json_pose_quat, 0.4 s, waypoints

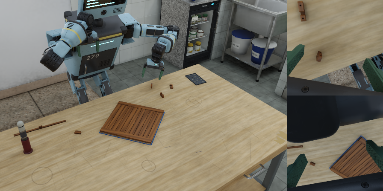R 262 -144 362, 0 0 -100, -1 100 0, 110. L 385 247 127, -5 -22 -97, -47 -86 22, 110. Base. Camera 1732 -776 1143, -67 48 -57, 57 82 3
{"right": {"position": [0.262, -0.144, 0.362], "rotation": [0.001, 0.003, -1.000, 0.000], "gripper": 0.110}, "left": {"position": [0.385, 0.247, 0.127], "rotation": [0.113, 0.963, -0.243, 0.001], "gripper": 0.110}, "base": [0.000, 0.000, 0.000]}

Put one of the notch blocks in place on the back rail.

{"right": {"position": [0.262, -0.144, 0.363]}, "left": {"position": [0.393, 0.300, 0.112], "rotation": [0.002, 0.967, -0.256, 0.002]}}
